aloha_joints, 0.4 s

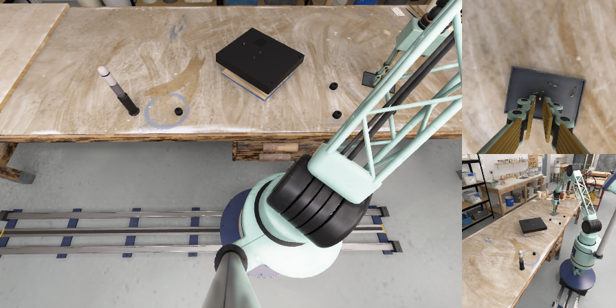R joints 68 44 98 0 38 -21, 332 -751 26, 0 0 -100, -73 -69 0, 15. Torso joints 6. Base. Head -26 65. Camera 34 184 653, 38 -19 -91, -44 -90 0
[1.186, 0.773, 1.706, -0.006, 0.670, -0.370, 0.09, 0.006, 0.000, 0.000, 0.000, -0.454, 1.135]

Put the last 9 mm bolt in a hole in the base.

[1.183, 0.777, 1.701, -0.015, 0.677, -0.361, 0.04, 0.006, 0.000, 0.000, 0.000, -0.453, 1.135]
